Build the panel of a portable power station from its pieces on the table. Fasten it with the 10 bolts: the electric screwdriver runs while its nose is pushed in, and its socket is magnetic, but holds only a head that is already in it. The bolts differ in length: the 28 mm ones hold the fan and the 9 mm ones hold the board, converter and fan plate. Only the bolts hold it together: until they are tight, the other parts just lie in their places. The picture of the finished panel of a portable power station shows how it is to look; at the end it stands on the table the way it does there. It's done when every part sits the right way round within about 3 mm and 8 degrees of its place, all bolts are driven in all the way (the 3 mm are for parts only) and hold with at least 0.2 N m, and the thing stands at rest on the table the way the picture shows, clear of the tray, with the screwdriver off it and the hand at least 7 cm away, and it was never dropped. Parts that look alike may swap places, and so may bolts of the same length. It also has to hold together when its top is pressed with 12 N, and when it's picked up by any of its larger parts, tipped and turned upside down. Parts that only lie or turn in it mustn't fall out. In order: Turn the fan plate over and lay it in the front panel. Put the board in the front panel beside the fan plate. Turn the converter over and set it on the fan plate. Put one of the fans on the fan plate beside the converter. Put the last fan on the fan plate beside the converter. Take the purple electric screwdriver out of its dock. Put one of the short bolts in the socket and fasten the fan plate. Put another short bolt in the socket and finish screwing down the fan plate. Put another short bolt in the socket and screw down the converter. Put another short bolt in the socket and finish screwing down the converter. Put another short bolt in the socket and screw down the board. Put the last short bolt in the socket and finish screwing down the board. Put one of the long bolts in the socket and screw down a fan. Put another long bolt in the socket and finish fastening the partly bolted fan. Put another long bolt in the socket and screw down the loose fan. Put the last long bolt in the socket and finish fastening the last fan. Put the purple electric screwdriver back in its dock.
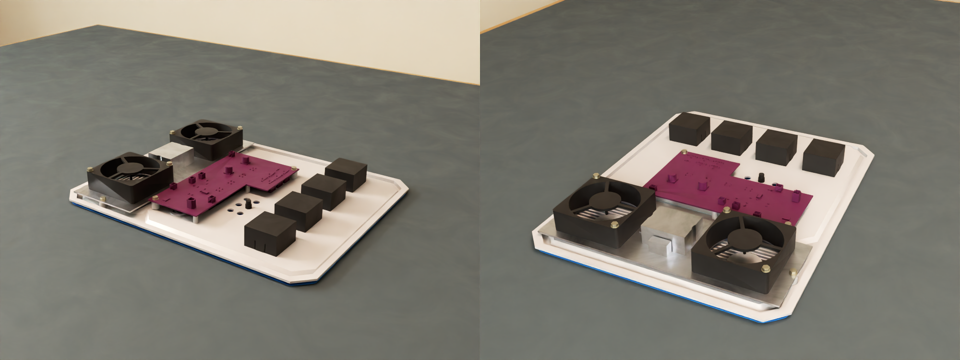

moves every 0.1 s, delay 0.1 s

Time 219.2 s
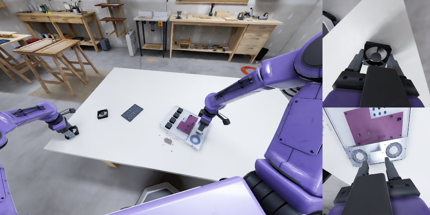C550 R567644336500600501556499583049e578519293 L356659334502600502436500577068e393561271

L519467499500510500500
L532475499500516500500e505469490
L542486499500520500500
L546492500500522500500
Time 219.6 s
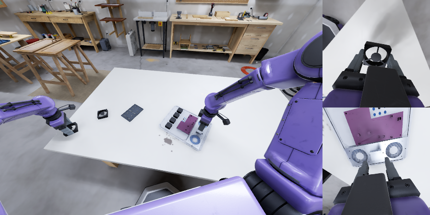C550 R566644336500600501556499583049e578519293 L363649334502600502446499584068e394550268

L546496499499522500500
L546496499499522499500
L547496500499522499500e509486499
L547496499500522499500
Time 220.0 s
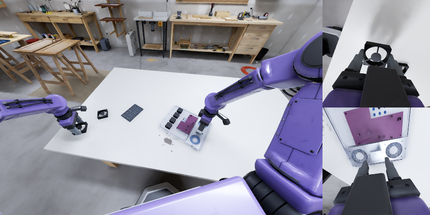C550 R566644336500600501556499583049e578519293 L380647334502600501471499596068e398543267

L547495500500522500500
L546496499500522500500
L546496500500522500500e511491502
L546497499500522500500
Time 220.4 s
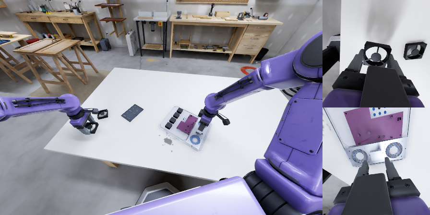C550 R566644336500600501556499583049e577519293 L397646334502600501498499600068e402538267

L546496499500522499500
L546496499500522499500
L546496499499522499500
L546497499500522500500e512497506
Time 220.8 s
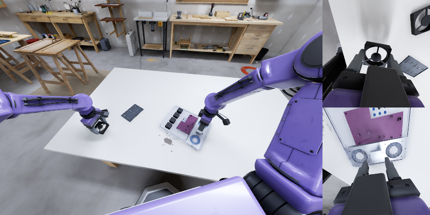C550 R566644336500600501556499583049e578519293 L414644334503600500525499597068e406535268

L546497499500522500500
L546497499500522500500
L546496499500522500500
L546496500500522500500
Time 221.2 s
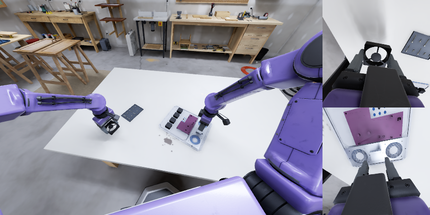C550 R566644336500600501556499583049e578519293 L431643334502600499551500586068e411534271

L546496500500522499500e514502508
L546496500500522499500
L546496500500522499500
L546496500500522500500e517503510
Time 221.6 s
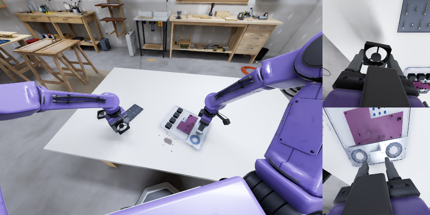C550 R566644336500600501556499583049e577519293 L447641333502600499572499569068e417533273

L546496499500522500500
L547496499500522500500
L546496499500522500500
L546497499500522500500e519508511
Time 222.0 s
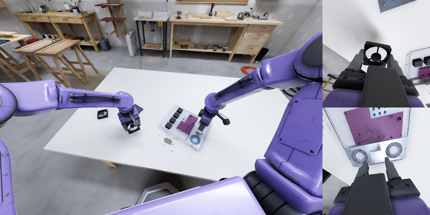C550 R566644336500600501556499583049e577519293 L464640333501600498588500547068e423534277

L546497499500522499500
L546497500500522499500
L544496500500521499500
L541497499500519500500
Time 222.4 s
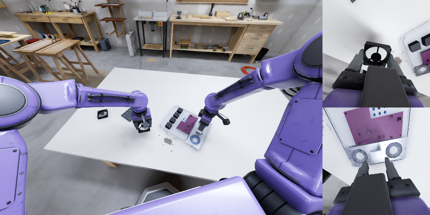C550 R566644336500600501556499583049e578519293 L481639333501600497598500522068e430537281

L531498499500514500500
L520499499500509500500
L511499500500505499500
L507499500500504499500
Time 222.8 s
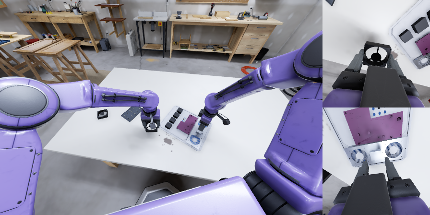C550 R566644336500600501556499583049e577519293 L491639332500600497600500505068e437540283

hold
hold
hold
L500500500
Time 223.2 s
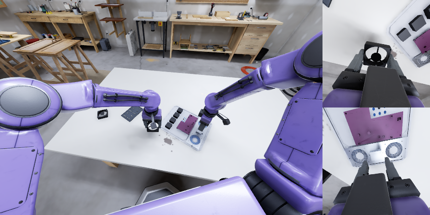C550 R566644336500600501556499583049e577519293 L493638332501600497600499502068e438540284

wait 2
R501500500 B500500497
R504500498500501500500 L504500500500501500500 B500500489
R511500494500503500500 L511499501500503500500e505505503 B500500474
R520500489500505500500 L521499502500505501500 B500500459
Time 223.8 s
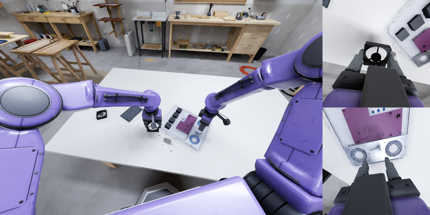C550 R567644336501600501557499582049e578519293 L494638332501600497600499502068e438540283

R528500484500507500500 L528499502501506501500 B500500446
R530500483501507500500 L531500501501507501500 B500500436
R528500483500507500500 L528500500501507500500 B500500427
R522499485500506500500 L523500500500506499500 B500500422
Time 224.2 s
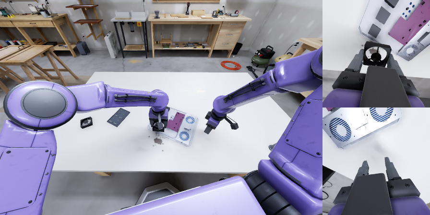C550 R576644331500600501563499577049e579518291 L502638333500600497600500494068e442543283

R517499488 L517499500500504499500 B500500420
R510499492500503499500 L511499500500503500500 B500500422
R504500497500501499500 L504499500 B500500425
R498500501 L498500500500500500500 B500500432
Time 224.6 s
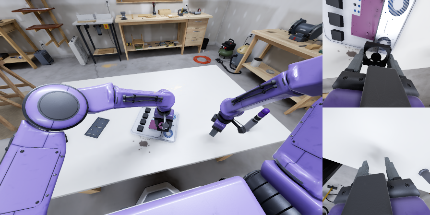C550 R582644327501600501567499574049e583517288 L508638333500600497599500489068e446545284

R492500505500498500500 L491500500500498499500 B500500441
R485499509500496500500 L484500500500496499500e487497500 B500500454
R479499513500495500500 L478500500500494500500 B500500467
R474499516500494500500 L473500499500493500500 B500500482
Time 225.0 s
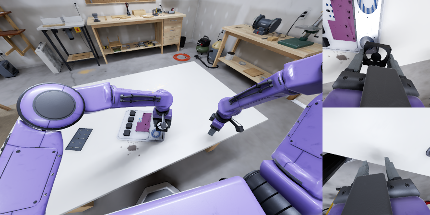C550 R578644329500600501565499576049e582517288 L505638333500600497600499492068e446544285

R471500517500493500500 L470500498500493500500
R471500516500493500500 L471499498500493500500
R477500512500494500500 L477500498500495500500e483495497
R486499507 L486499498500497500500
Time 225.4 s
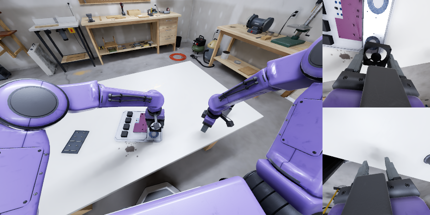C550 R569644335501600501559499581049e579518291 L495638333501600497600499500068e441541284

R493500503500498500500 L493500498
R498500501 L498499499500499501500
hold
L500500500
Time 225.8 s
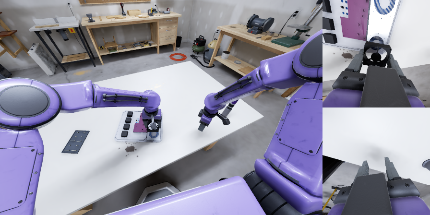C550 R566644336501600501556499583049e577519293 L493638332500600497600500502068e437540284

hold
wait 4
L500501500
L500507500
L500515500
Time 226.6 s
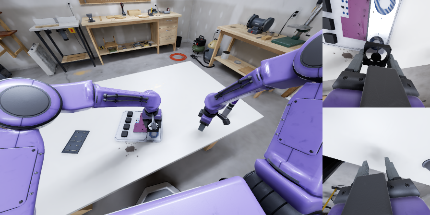C550 R567644336501600501557499582049e577519293 L493639332500600497600500502068e438540284

L500524500
L500529500
L500530500
L500528500
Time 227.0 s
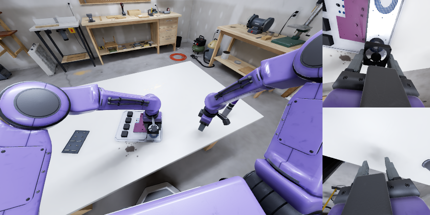C550 R567644336501600501557499582049e577519293 L493646332500600497600500503068e439544286

L500523500e503514506
L500518500
L500511500
hold
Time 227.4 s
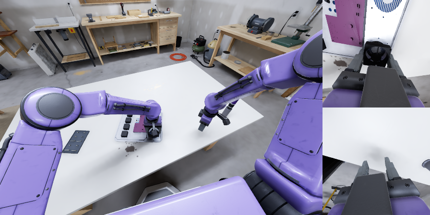C550 R567644336501600501557499582049e577519293 L493655332500600497600500503068e441549288

hold
hold
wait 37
L500501499
L499503499
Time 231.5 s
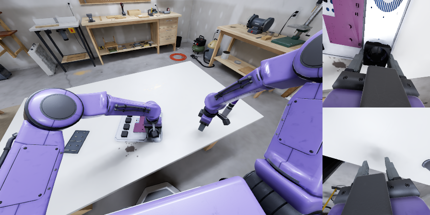C550 R567644336501600501557499582049e577519293 L493656332500600497600500502068e441550288

L499505499
L499506500
L500505500
L500504500
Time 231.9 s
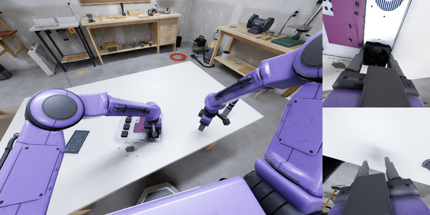C550 R567644336501600501557499582049e577519293 L493657332500600497600500502068e441551289

L500503500
L500503500
hold
L499502500
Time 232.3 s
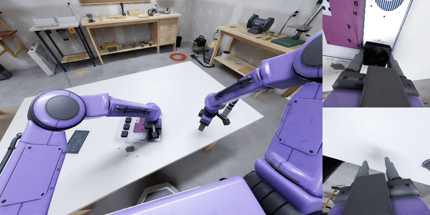C550 R567644336501600501557499582049e577519293 L493659332500600497600500502068e442551289

hold
L500501500
L500501500
hold
hold
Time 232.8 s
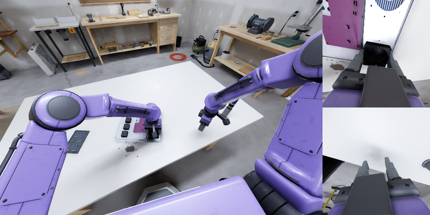C550 R567644336501600501557499582049e577519293 L493659332500600497600500502068e442552289

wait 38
L500501500500501500514
L500501500500501500507
L500500500500500500496
hold
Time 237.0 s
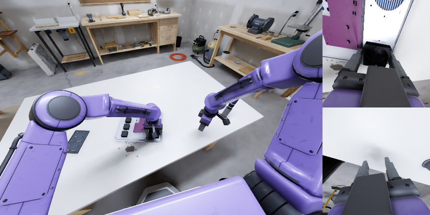C550 R567644336501600501557499582049e577519293 L493660332500600497600500502075e442552289

hold
L500493499
L500484499
L499471500e492484494
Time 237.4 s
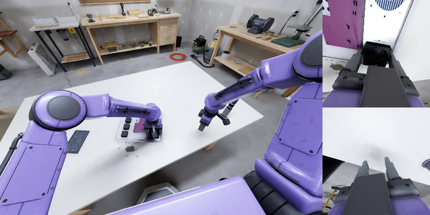C550 R567644336501600501557499582049e577519293 L493659332500600497600500502077e442551289

L497462499500501500503
L483465495497502501500
L463477490495504502495
L446490486492506503500e460492491
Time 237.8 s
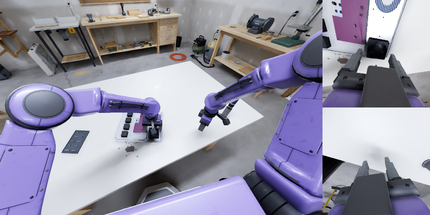C550 R567644336501600501557499582049e577519293 L491648332500600497600500501080e438545286

L436498484491507503500
L433503482490507503500
L433505482490507504500e460502488
L434504482490508504500
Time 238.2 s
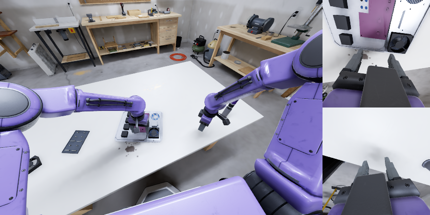C550 R567644336501600501557499582049e577519293 L471646326496599488600503494075e424542282

L433504482491508504505
L432503482491507504500e465503484
L433503482491507504500
L433503482490507504500
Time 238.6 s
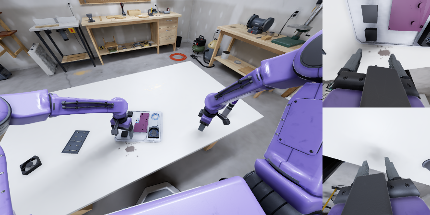C550 R567644336501600501557499582049e577519293 L447647320491597478599506484080e411542277

L433504482490507504500e473506484
L433504483490507504500
L433504483490507504500
L432503483491508504500e478508485
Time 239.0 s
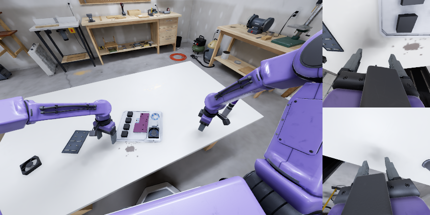C550 R567644336501600501557499582049e577519293 L424648313485594468597507475080e400544271

L433503482491508504500
L433502483491508504500
L433503483490507504504e483510487
L433503484490507504500
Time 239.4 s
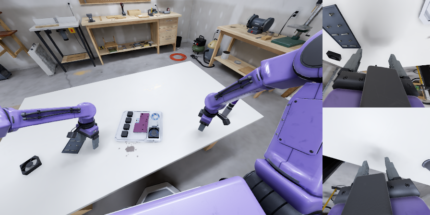C550 R567644336501600501557499582049e577519293 L401649307478589460593507465080e393547265

L432503483491507504500
L432503483491508504500e486512489
L433502483491508504500
L433501483491508504500
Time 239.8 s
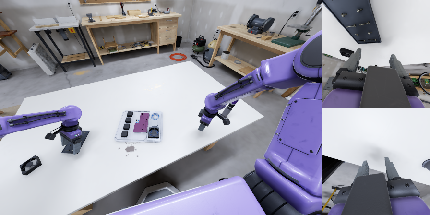C550 R567644336501600501557499582049e577519293 L378649301471583453590507456084e388550261

L432501483491507504500e489515493
L433501483491507504500
L434502483491507504500
L442502484492507504500e494517497
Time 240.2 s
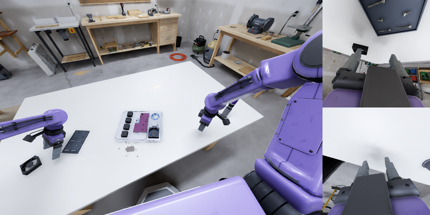C550 R567644336501600501557499582049e577519293 L354650295464576447585504448084e384556258

L452502487493506504500
L467501492
L480500496497503502500
L489500498
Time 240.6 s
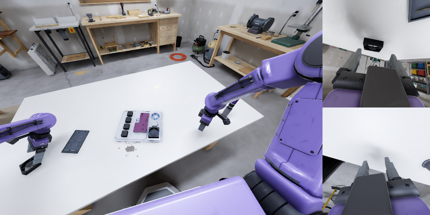C550 R567644336501600501556499583049e577519293 L337650290457570443581502442084e382561257

L493500498
L495500499
L497500499
hold
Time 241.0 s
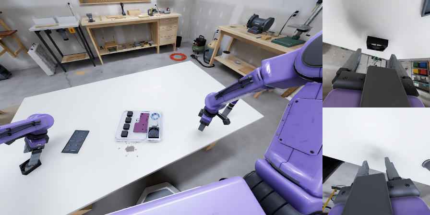C550 R567644336501600501557499582049e577519293 L333650289456569443581502441084e382562258

hold
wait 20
L499501498
L495507493
L490514487
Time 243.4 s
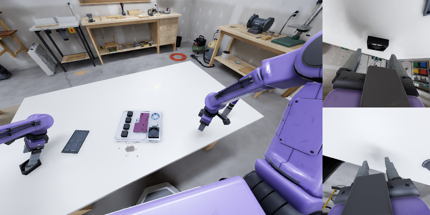C550 R567644336501600501557499582049e577519293 L333650289456569443580502441084e382562258

L487520483
L486521483
L489517487
L492512491
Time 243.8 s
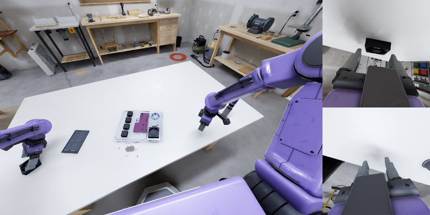C550 R567644336501600501557499582049e577519293 L329656284456569443581502441084e381565256

L496506495e497505496
hold
hold
hold
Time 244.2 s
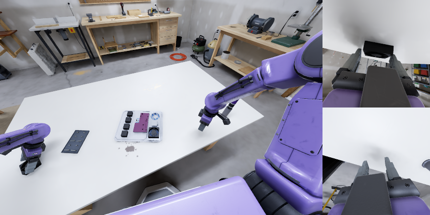C550 R567644336501600501557499582049e577519292 L327659281456569443580502441084e380567255

L501500500500500500496
hold
L500500500500500500496
hold
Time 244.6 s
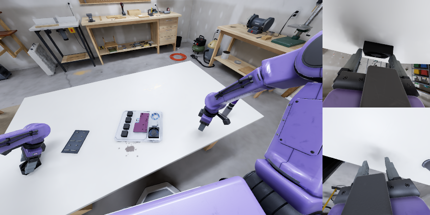C550 R567644336501600501557499582049e577519292 L327659281456569443580502441080e379567255

L500500500500500500496
hold
L500499500500500500496
L500499500
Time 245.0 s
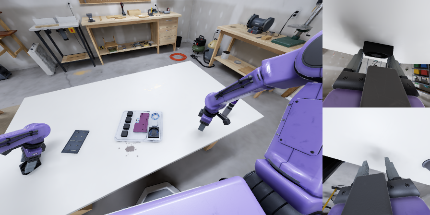C550 R567644336501600501557499582049e577519292 L327659281456569443580502441072e380567255

L500499500500500500496
hold
L500500500500500500496
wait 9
L500495500
L500488500
